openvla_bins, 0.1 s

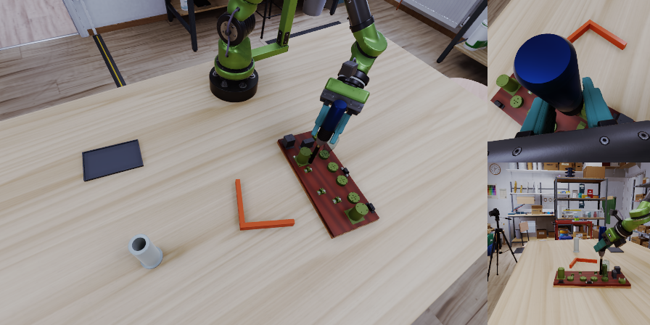R 193 -66 597, -41 90 15, -87 -44 22, 36. Camera 588, 7 -56 -83

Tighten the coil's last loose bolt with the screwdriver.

128 128 128 128 128 128 2
